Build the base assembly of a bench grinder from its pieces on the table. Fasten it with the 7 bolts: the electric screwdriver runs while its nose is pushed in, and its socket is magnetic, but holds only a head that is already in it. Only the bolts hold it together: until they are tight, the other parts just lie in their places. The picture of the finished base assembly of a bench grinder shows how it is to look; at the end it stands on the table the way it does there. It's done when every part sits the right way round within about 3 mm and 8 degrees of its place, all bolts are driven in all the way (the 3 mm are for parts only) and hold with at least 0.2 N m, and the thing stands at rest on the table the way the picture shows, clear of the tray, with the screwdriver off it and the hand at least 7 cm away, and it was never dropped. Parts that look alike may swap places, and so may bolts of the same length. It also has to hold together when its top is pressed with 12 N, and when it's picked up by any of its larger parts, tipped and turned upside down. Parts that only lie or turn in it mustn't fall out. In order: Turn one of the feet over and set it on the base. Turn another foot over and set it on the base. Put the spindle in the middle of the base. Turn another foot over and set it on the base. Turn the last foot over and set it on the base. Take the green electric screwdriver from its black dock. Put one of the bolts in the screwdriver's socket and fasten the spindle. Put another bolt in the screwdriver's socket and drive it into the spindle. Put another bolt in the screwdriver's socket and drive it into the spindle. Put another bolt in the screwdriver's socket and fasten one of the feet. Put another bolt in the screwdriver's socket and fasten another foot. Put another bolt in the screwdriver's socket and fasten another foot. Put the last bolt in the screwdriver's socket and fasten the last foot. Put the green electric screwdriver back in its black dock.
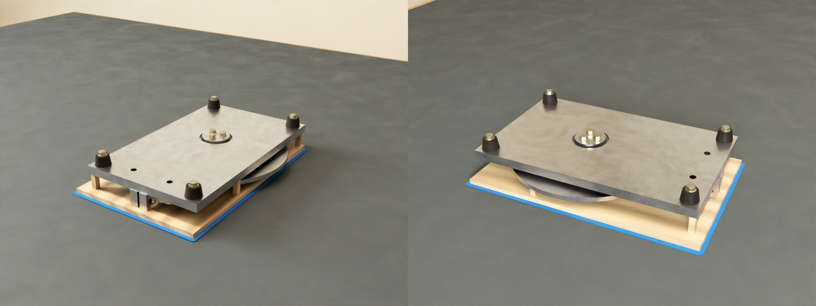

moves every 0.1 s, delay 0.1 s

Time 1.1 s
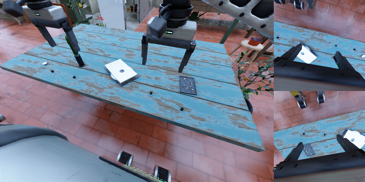C552 R520553317500600500406500533110e579520282 L428551344500600500406500533110e388499284 E520551

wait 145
R500501500 L500501500
R500506500 L500506500
R500512500e500512500 L500512500e500512500
R500513500 L500513500
R500508500 L500508500e501511499
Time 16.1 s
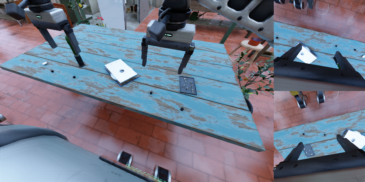C552 R520555317500600500406500533110e580521282 L428553344500600500406500533110e388500284 E520551

hold
L500500500
hold
hold
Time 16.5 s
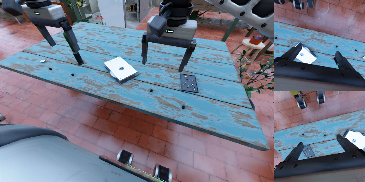C552 R520553317500600500406500533110e579520282 L428551344500600500406500533110e388499284 E520551

hold
hold
R499500500 L498500499 B500500505
R496500501500499500500 L494500497500499500500 B501500513
R490500502500497500500 L489500494500497500500 B502500523
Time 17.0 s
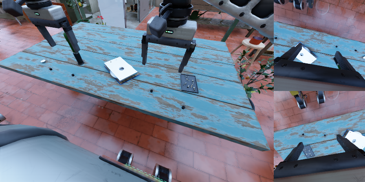C552 R520553317500600500406500533110e579520282 L428551344500600500406500533110e388499283 E520551

R487500503500496500500 L485501492500496500500 B502500532
R487500503500496500500 L483501490500496500500 B502500540
R487500502500496500500 L484500490500497500500 B503500547
R487500502500497500500 L485500490500497500500 B504500554
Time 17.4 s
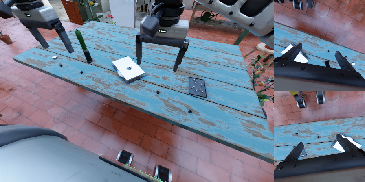C552 R515553318500600500404500528110e575520283 L422551340500600500404500528110e384506280 E520551

R488500502500497500500 L486500491500496500500 B504500561
R489500502500497500500 L487500491499497500500e493532499 B504500567
R490500501501497500500 L488500492499497501500 B504501571
R491501501500497500500 L490501493500497501500 B505501575
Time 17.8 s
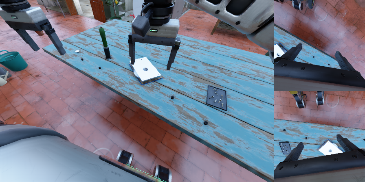C552 R510554319500600500403500523110e567519287 L415552336501600500403501523110e378522275 E520551

R493501501500498500500 L491501493e499522500 B505500578
R494500501500499500500e495498501 L488546476481499507500e498508496 B505500581
R496499500500499500500 L483585451462499513500e498502495 B505500582
R497498501 B505501581
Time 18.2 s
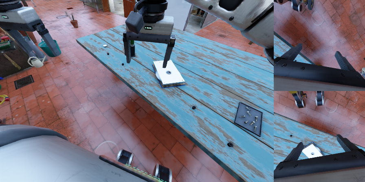C552 R507551319500600499402500521110e567516285 L412552333499600496402500521110e379526278 E520551

L488546468478499507500 B505501580
B505500578
R502500499 L505476515510500497500 B505500576
R505501499 L516421544534500489500e501497503 B504500572
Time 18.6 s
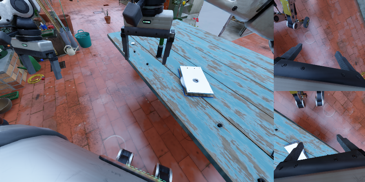C552 R506549320500600499402500520110e566514285 L408569322490594468402497521110e379524277 E520551

R506500499500501500500 L515430537530501490500e501490503 B504501567
R507500498501503500500 L510474515511502497500e501487503 B504500560
R508502500500503500500e508504500 L510503509500503500500e502485504 B503500554
R510501500500503500500 L512503508499503500500e503481504 B503500547
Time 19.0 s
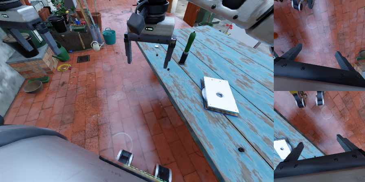C552 R509555319500600500403500523110e569519286 L414553335500600500402500522110e379525277 E520551

R511500498500503500500e509505497 L512500507500503500500e504477503 B503500540
R511501498500503500500 L514500509500503500500e506473503 B502500531
R513502498500503500500e510504495 L517504511500504500500e510470504 B501500522
R513500497500504500500 L521509513500505500500e514467506 B501500513
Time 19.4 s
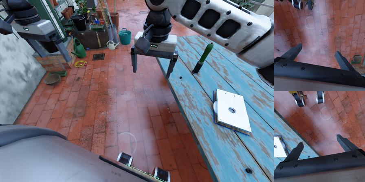C552 R513564319500600500404500526110e573529284 L418560338500600500403500525110e380527280 E520551

R513500497500504500500e512503495 L524513515500506501500e519466507 B502500506
R513500498500504500500 L523507517500505501500e523458507 B509500501
R510498499e509498495 L517493516501504502500e524445503 B522500499
R507499500 L507485514e521440496 B537500499
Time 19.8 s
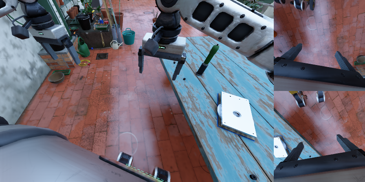C552 R519561318500600500405500532110e580527284 L428563341503600499406504534110e385520289 E520551

R504501501499501500500 L498487511e518445489 B549500500
Re500502498 Le514464486 B556500500
Le512487488 B559500500
Le511498491 B557500499
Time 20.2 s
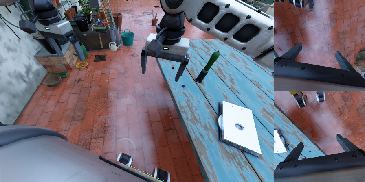C552 R520564317500600500406500533110e581530285 L428561344500600500406500533110e387510289 E520551

Le510502493 B551500499
Le511500492 B542500500
Le511497491 B529500500
Le512497491 B514500500
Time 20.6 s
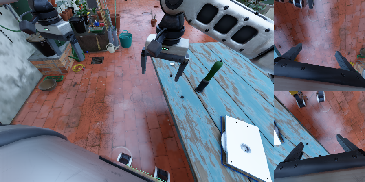C552 R520564317500600499406500533110e579530282 L428562344500600500406500533110e385510285 E520551

R500499498 L500499498e512499493 B503500497
R503498497501501500500 L503499500500501500500e514495495 B500500489
R508499498501502500500 L510500505500503500500e519490498 B503500479
R513501499500503500500e510499494 L516500509500504500500e522486501 B506500470
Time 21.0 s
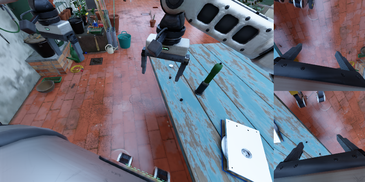C552 R521563317500600500406500534110e580530282 L429561345501600500406501534110e387509287 E520551

R514500497500504500500 L518500509500504500500e524485502 B509500461
R513499495500505500500 L518500508501504500500e524486503 B511500452
R514499496499504501500e511500493 L518500508501504500500e523487503 B512499444
R513500497499504500500 L517500508500503499500e521489503 B513499438
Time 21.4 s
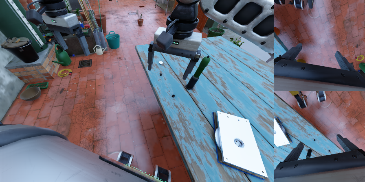C552 R526558316500600500408500539110e585526280 L436556348500600500408500539110e393500291 E520551

R511500496500503500500 L515500506500503499500e519491502 B515499432
R509500496500503500500 L512500505501503500500e516492502 B516499427
R508501497500503500500 L511500505501503500500e513493501 B516499424
R507500497 L509499504e511495501 B516499421
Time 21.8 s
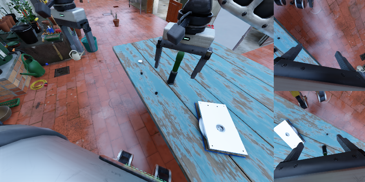C552 R531555314500600500410500545110e592524275 L443554351500600500410500544110e403493298 E520551

R505500498500501500500e505497496 L506500502500501499500e509497500 B516499420
R503500499 L504501501500501500500e506498499 B516499420
Le504498498 B516499421
Le502499497 B516499423
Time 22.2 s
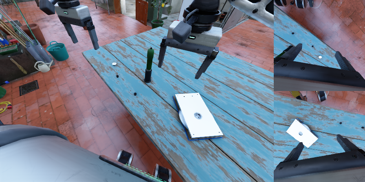C552 R533554313500600500411500546110e591522276 L445553352500600500411500546110e402492295 E520551

R498500501 L497500499e500499496 B516499427
R496500501500499500500 L494500498500499499500e497501494 B515499432
R494500502500498500500 L492500496500498499500e495502492 B513499437
R493500502500498500500 L490500495500497500500e494502491 B511499444
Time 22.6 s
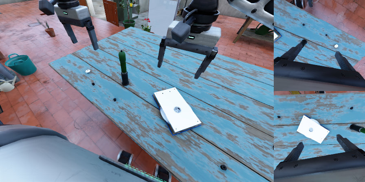C552 R532555313500600500411500545110e592522275 L444553352500600500411500545110e402493297 E520551

R491500503500497500500 L488500494501497500500e493502489 B510499452
R489500504500497500500e490501505 L485500494501497499500e492504487 B508500460
R488500504500497500500 L483501493500497499500e492505485 B506500469
R487500503500496500500 L481501492500496500500e493506484 B505500478
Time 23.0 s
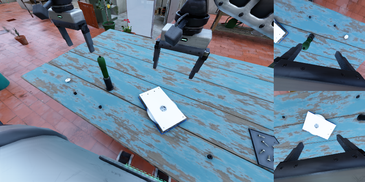C552 R528557315499600500409499541110e587524278 L438555349500600500409500541110e395498292 E520551

R486500504500496499500 L481500491500496500500e493507482 B503500488
R486501504500496500500e485501505 L481500490500496500500e493508481
R486500503500496500500 L482501490500496500500e495508481
R491500502501497500500 L488501493501497499500e500505483
